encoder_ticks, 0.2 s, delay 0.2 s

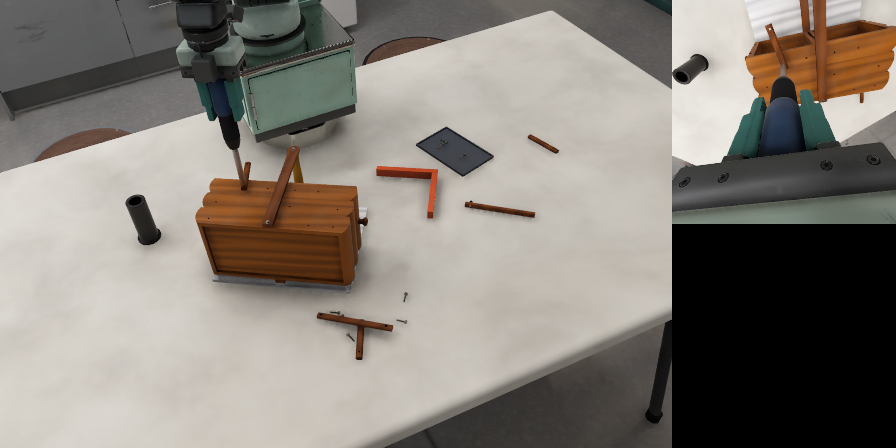R joints 18 10 -13 123 6 43 -1, 333 -207 317, 7 0 -100, 54 84 4, 34. Camera 1240 -337 920, -67 22 -70, 39 92 -8
2248,2163,1903,3450,2115,2540,2033,34

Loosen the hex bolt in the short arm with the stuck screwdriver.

2274,2181,1909,3451,2168,2544,1977,0
